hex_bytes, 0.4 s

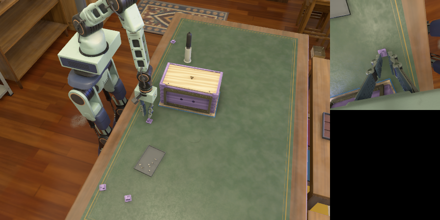R -100 1170 944, -2 100 -1, -93 -1 37, 20. Base. Camera 2000, 0 77 64, 100 1 0

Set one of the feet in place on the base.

8047FB8E781D7DD813DB8800800800
